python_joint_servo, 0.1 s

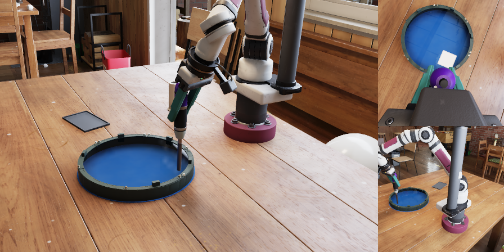R joints -42 32 87 -50 88 97, 365 196 202, 13 -41 -90, -95 -31 0, 30. Camera 787 1018 585, -44 -80 -41, -88 47 3
arm.servo_j([-0.728, 0.560, 1.510, -0.871, 1.536, 1.700])
arm.gripper.move(0.030)

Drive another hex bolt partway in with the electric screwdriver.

arm.servo_j([-0.728, 0.558, 1.509, -0.872, 1.539, 1.698])
arm.gripper.move(0.000)
